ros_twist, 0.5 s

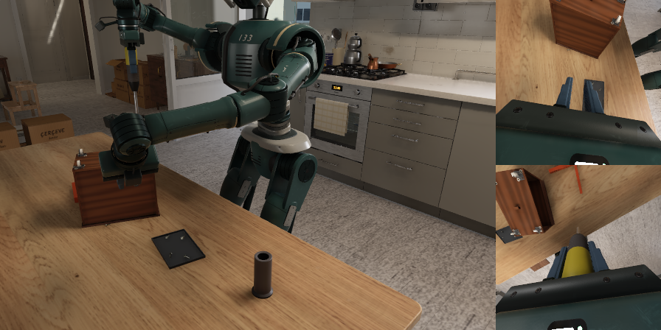R 386 -218 409, 1 0 -100, -18 -98 0, 37. L 576 250 223, -11 -67 -74, -99 16 1, 22. Base. Camera 793 1031 577, -53 -76 -38, -82 57 1

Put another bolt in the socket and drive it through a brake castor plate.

right_twist: {linear: {x: 0.000, y: 0.000, z: 0.000}, angular: {x: 0.00, y: 0.00, z: 0.00}}
right_gripper: {position: 0.001}
left_twist: {linear: {x: 0.000, y: 0.000, z: 0.000}, angular: {x: 0.00, y: 0.00, z: 0.00}}
left_gripper: {position: 0.022}
cmd_vel: {linear: {x: 0.003, y: -0.050}, angular: {z: -0.068}}
